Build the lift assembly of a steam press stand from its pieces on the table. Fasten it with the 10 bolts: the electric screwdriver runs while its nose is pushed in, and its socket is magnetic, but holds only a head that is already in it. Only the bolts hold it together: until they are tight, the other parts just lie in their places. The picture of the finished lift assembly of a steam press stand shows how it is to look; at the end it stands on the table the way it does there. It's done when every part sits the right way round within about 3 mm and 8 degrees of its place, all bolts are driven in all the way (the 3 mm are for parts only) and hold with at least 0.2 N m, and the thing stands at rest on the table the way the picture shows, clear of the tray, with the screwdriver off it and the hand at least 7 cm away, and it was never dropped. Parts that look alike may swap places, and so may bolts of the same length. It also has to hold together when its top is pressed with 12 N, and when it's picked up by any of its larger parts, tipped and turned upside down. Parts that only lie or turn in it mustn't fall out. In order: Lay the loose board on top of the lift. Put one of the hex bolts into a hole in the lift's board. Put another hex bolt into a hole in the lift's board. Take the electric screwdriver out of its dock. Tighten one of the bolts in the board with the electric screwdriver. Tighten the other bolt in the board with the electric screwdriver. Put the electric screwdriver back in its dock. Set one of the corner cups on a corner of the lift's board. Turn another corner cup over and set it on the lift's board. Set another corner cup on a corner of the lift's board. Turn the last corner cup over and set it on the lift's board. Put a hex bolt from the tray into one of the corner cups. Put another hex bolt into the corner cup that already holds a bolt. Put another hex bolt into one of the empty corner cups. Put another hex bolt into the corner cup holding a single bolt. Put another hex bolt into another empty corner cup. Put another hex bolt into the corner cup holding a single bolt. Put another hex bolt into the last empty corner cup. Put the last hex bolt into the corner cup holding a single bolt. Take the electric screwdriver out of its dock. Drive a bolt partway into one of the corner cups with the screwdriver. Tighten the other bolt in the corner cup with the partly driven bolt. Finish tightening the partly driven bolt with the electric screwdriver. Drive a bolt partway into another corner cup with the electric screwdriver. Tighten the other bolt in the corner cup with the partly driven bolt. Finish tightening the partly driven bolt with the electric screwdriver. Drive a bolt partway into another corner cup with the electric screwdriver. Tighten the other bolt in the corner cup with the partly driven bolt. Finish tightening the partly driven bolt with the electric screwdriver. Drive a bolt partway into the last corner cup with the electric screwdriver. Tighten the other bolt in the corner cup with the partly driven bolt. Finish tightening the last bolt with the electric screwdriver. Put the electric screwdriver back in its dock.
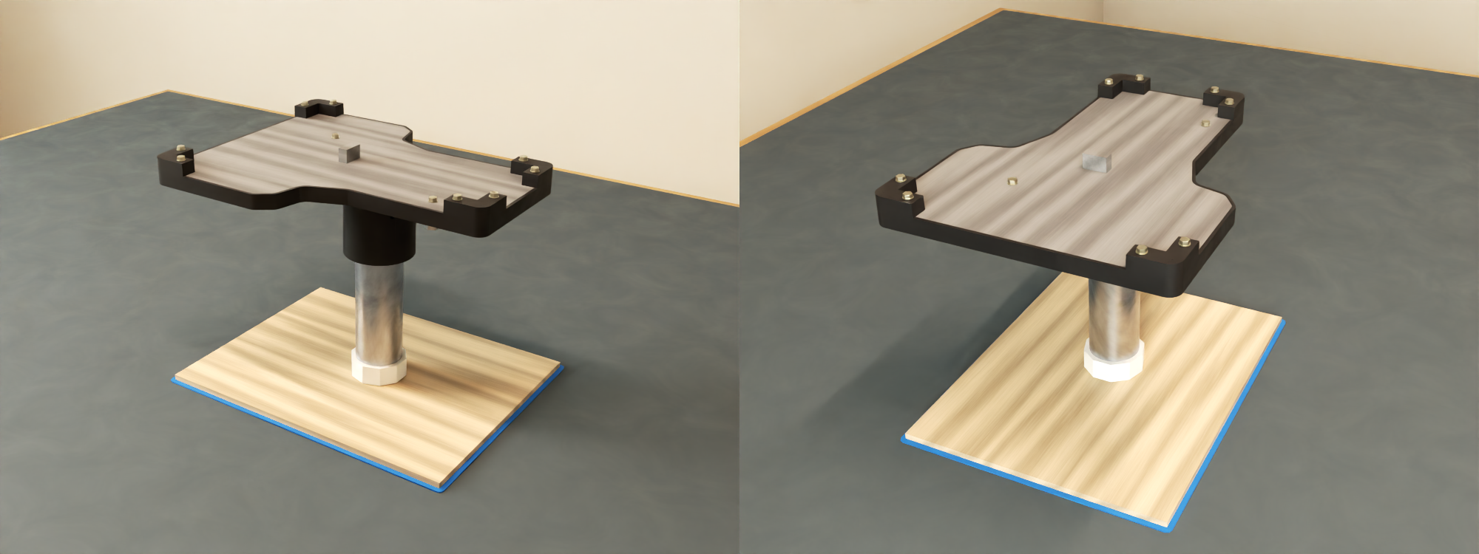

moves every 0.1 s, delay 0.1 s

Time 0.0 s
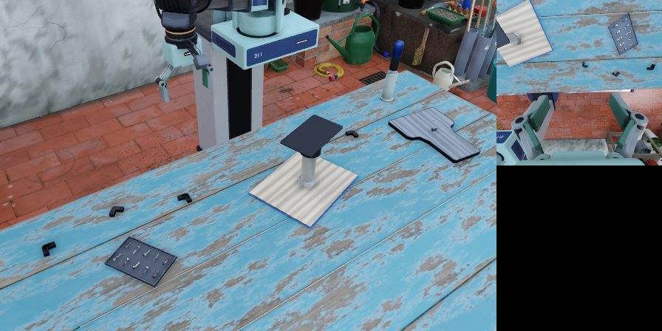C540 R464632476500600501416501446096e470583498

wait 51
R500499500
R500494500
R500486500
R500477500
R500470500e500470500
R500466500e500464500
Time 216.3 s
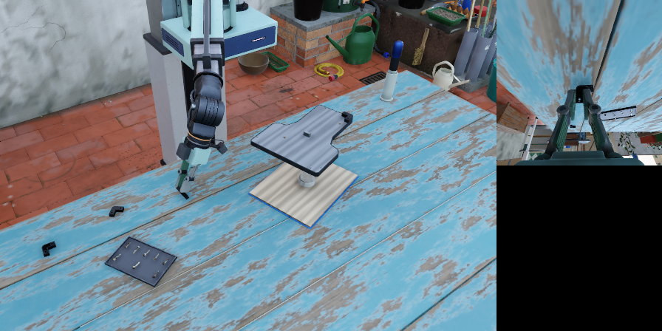C540 R453709479463588471562500421012e472650519

R503502503486494516500
R503501503486492515500
R504502502488491513500
R503504502490492510500
R503506501493494506500
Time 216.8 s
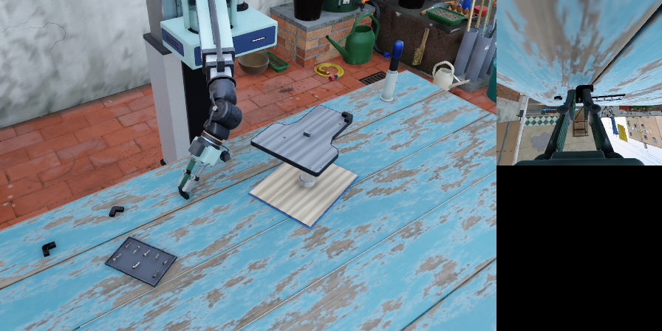C540 R455709480448569449570500429012e480659531

R501507500496497503500
R500507500
R500506500
R500504501
hold
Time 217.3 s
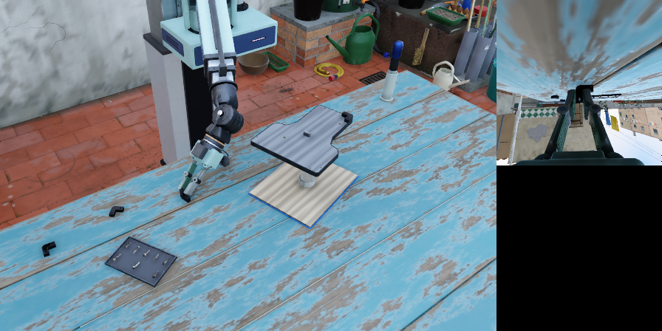C540 R455712480448564444573500432012e481664535

hold
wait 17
R500500500499500500514
hold
hold
hold
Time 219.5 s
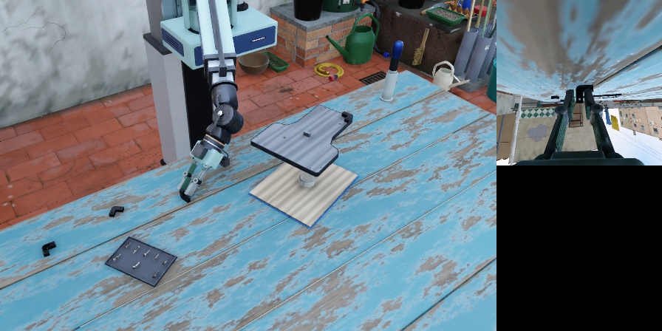C540 R455713481448564444573499432027e481665535

hold
R500500500501500500500
R499500499502500500500
R498499499504502499500
R497499499507504497500
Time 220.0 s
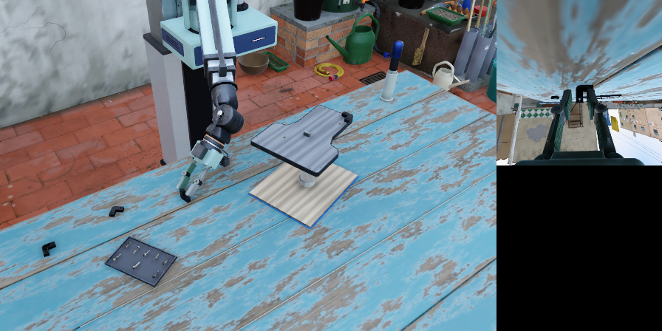C540 R455713480448565445573500432026e481665535

R497498498512505494500
R496497497515506492500
R496496496517505489500
R497495497517504487500
R498495497517502485500
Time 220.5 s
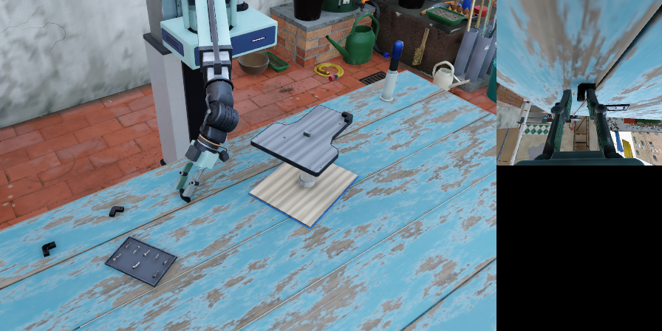C540 R453711479453580464568507427026e479658525

R498495497516500484500
R498496497515499484500
R498496497514498483500
R499496497513498482500
R499497497512497482500
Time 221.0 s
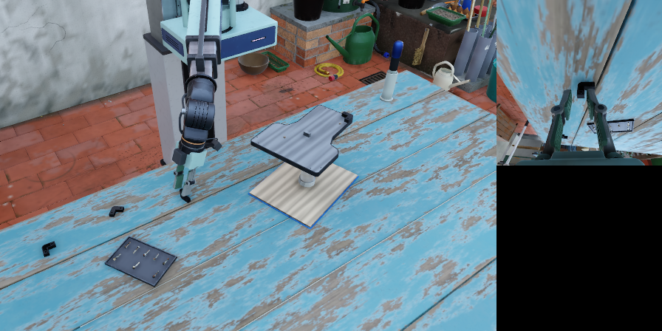C540 R452709478476596485570507429026e468649512

R498498497512498483500
R498500497513500483500
R497502497515501484500
R497503497516501485500
R497503497517501486500
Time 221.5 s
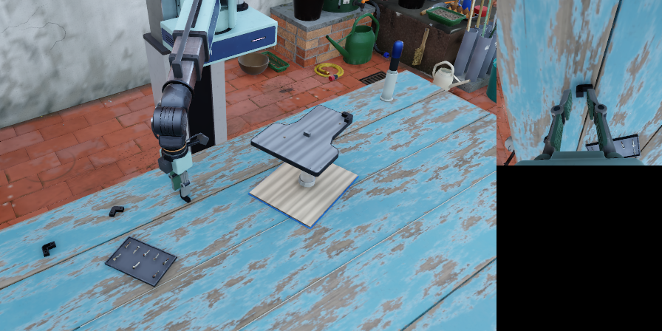C540 R452709477503600506572502431026e454647500

R497503497517501486500
R497503497517501485500
R498503497517500484500
R498503497516499484500
R498503497515499484500
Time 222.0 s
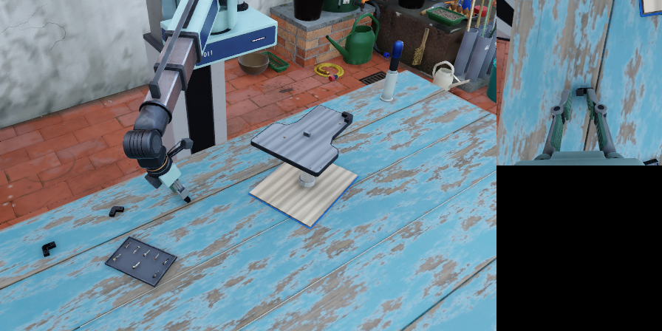C540 R450710476526591532572503431026e442652483

R498503498513499486500
R499503498511499488500
R499503498508499492500
R499503499505499495500
hold
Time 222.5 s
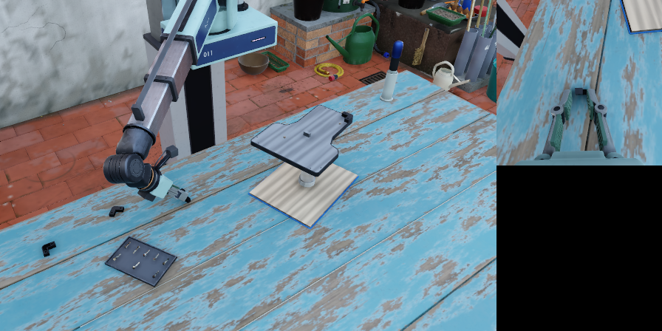C540 R450712475542578547574502432026e432661472

R500502500
hold
hold
R500500500
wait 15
R500500500500500500474
hold
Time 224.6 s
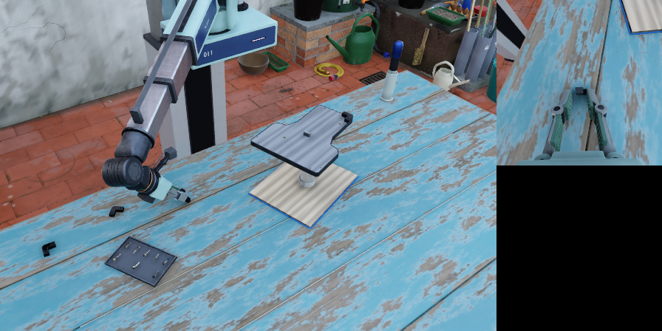C540 R450713475542577548574502433026e431662471

hold
hold
hold
hold
R500499500
R501496500
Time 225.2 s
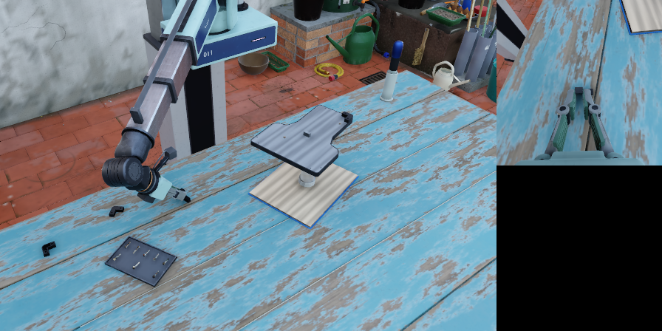C540 R450712475542577548574502433012e431662471

R501492500
R503486500499500502500
R506481501498500504500
R511476503497499509500
R516474504496499513500
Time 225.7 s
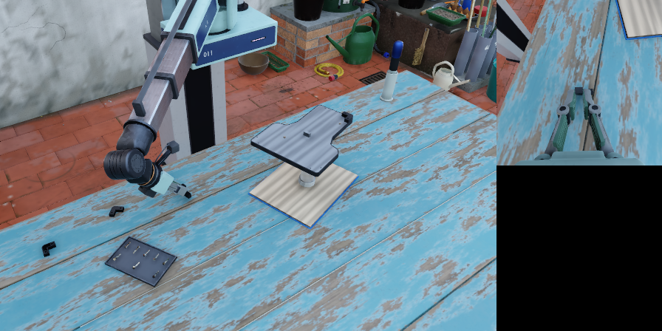C540 R451707475540579547574503433012e433657472

R521474505494498516500
R523474505492498518500
R524473507490498518500
R525473507489498518500
R526471507488498518500
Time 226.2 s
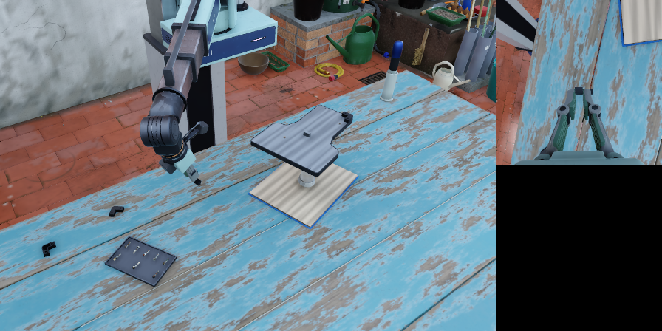C540 R461694477515591538573515434012e452641479

R527470506488498518500
R528470506487498517500
R529471505485498516500
R528471506484498515500
R527471506484497514500
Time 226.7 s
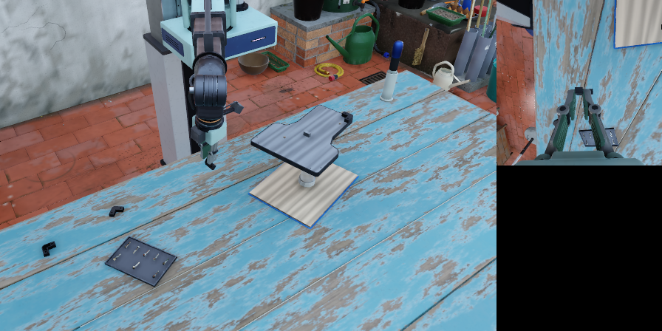C540 R474681480488598517570521432012e476625493

R527471507483497513500
R529471506482497512500
R530472506482497511500
R529474506482496511500
R526478505481496510500
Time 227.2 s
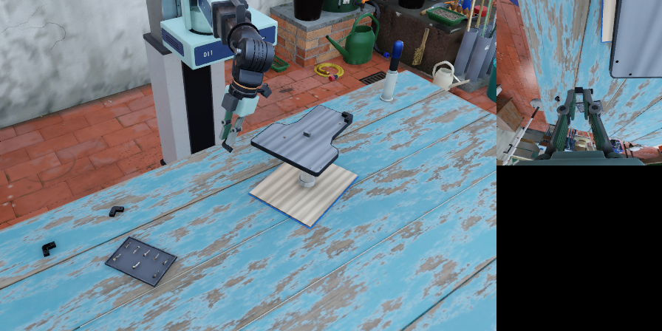C540 R487667483468594490570516430012e496615511

R524483505481496510500
R523487505481496510500
R522491504481496510500
R522493504482495510500
R521495505482495509500
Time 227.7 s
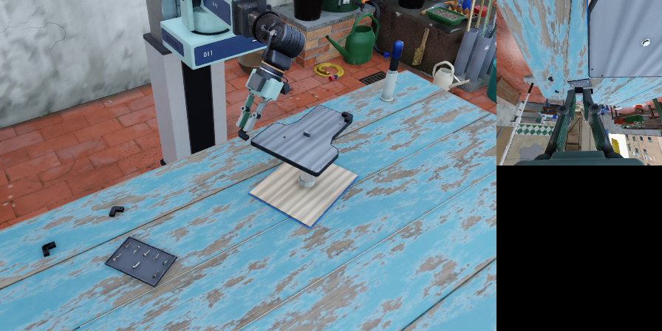C540 R498660485455580460572507431012e511615528

R519498504485495507500
R515502504487495506500
R511507502491496504500
R507510501
R503511500498499500500
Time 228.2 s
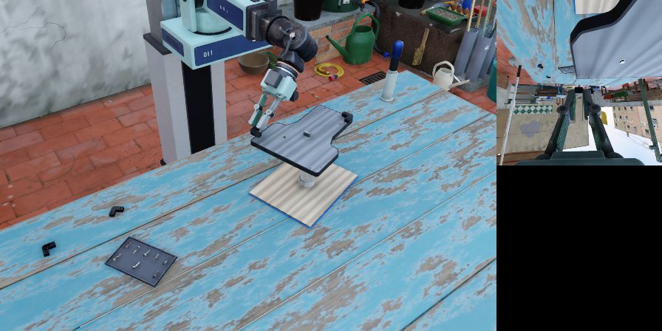C540 R505661486451565442577500436012e519622540

R500509500
R499507501
R499503501500500500500
R500501500
hold
